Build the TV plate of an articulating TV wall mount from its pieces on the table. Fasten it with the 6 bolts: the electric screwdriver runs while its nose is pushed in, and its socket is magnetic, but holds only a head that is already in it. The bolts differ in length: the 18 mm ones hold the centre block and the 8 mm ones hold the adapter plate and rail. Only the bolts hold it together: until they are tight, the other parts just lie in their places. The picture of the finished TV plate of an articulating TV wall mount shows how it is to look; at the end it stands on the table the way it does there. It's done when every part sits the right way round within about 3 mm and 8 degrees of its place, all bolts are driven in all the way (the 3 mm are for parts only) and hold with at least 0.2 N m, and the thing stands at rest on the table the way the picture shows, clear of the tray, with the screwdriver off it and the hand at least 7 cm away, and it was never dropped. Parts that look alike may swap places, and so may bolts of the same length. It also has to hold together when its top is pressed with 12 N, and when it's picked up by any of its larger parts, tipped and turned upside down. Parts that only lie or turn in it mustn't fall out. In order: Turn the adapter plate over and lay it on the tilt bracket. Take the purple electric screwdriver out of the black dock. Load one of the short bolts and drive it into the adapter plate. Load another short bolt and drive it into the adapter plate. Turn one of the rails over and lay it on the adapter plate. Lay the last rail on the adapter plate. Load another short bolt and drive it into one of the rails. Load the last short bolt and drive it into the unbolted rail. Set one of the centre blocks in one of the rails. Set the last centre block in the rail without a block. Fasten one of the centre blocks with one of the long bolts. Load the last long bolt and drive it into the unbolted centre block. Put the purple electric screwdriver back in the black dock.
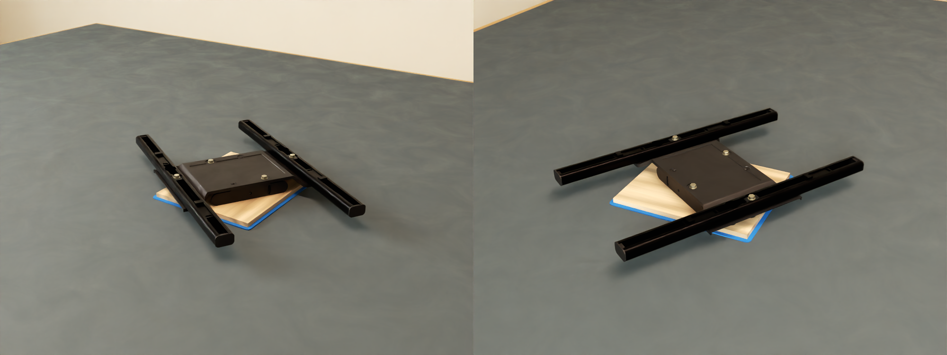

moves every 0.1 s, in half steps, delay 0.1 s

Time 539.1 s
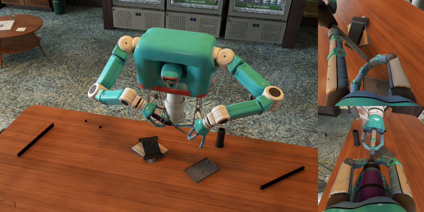C535 R514745561585547475449555434028t500482623i520500622m500522622r480500622e424748625 L541763552438576519529499596000t500506611i585500617m500495611r415500617e640720573

Rt499523486i464509472m497459466r539509467
Rt499523486i464509472m497459466r539509467
Rt499523486i464509472m497459466r539509467
Rt499523486i464509472m497459466r539509467
Rt499523486i464509472m497459466r539509467
Rt499523486i464509472m497459466r539509467
Rt499523486i464509472m497459466r539509467
Rt499523486i464509472m497459466r539509467 Lm500503497
R499496502t499523486i464509472m497459466r539509467
Rt499523486i464509472m497459466r539509467
Rt499523486i464509472m497459466r539509467
